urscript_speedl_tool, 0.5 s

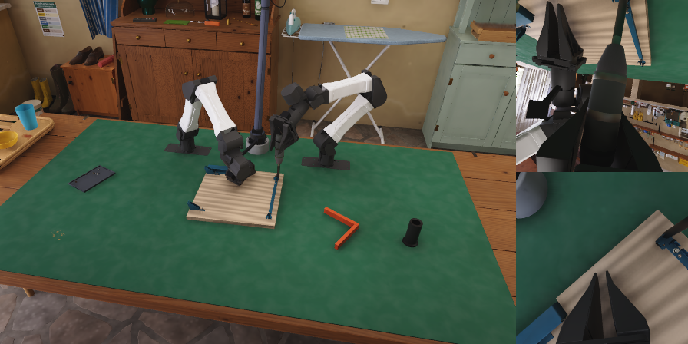R -20 886 1255, 32 87 39, 77 0 -64, 12. L 66 761 1211, -59 48 -65, 74 1 -67, 35. Camera 916, 0 58 82, 100 0 0

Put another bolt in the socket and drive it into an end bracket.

speedl(in_tool([0.000, 0.000, 0.000, 0.00, 0.00, 0.00]), a=5) # right
rq_move(212) # right
speedl(in_tool([-0.003, -0.001, -0.004, 0.01, -0.02, 0.01]), a=5) # left
rq_move(170) # left
